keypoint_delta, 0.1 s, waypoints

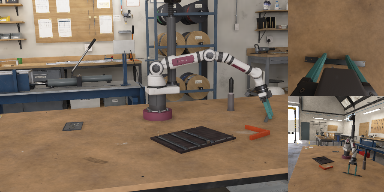R 692 431 1651, 31 94 -16, -46 0 -89, 64. Camera 447, -1 18 98, 100 3 0

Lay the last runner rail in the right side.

R466500520498500500498500500
